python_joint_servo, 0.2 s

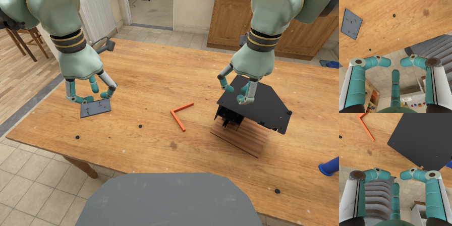R joints 120 43 -108 114 -101 102 -22, 435 -208 298, 0 0 -100, -54 -84 0, 24, tips 0 -20 132, 17 10 132, -17 10 132. L joints 109 45 -92 115 -112 116 -65, 431 194 302, 0 0 -100, -13 -99 0, 23, tips 0 20 133, 17 -10 132, -17 -10 132. Torso joints 353. Base. Camera 105 -10 622, 63 0 -77, -1 -100 -1
right.servo_j([2.097, 0.752, -1.878, 1.994, -1.757, 1.782, -0.392])
right.gripper.move(0.024)
right.move_thumb(0.000, -0.020, 0.132)
right.move_index(0.017, 0.010, 0.132)
right.move_middle(-0.017, 0.010, 0.132)
left.servo_j([1.902, 0.781, -1.601, 2.007, -1.950, 2.027, -1.142])
left.gripper.move(0.023)
left.move_thumb(0.000, 0.020, 0.133)
left.move_index(0.017, -0.010, 0.132)
left.move_middle(-0.017, -0.010, 0.132)
torso.move(0.353)
base.move(0.000, 0.000, 0.000)

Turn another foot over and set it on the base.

right.servo_j([2.101, 0.754, -1.876, 2.003, -1.757, 1.783, -0.387])
right.move_thumb(0.000, -0.021, 0.132)
right.move_index(0.017, 0.009, 0.132)
right.move_middle(-0.017, 0.009, 0.133)
left.servo_j([1.904, 0.786, -1.597, 2.016, -1.949, 2.028, -1.136])
left.gripper.move(0.024)
left.move_thumb(0.000, 0.019, 0.132)
left.move_middle(-0.017, -0.010, 0.131)
base.move(-0.004, 0.009, 0.084)
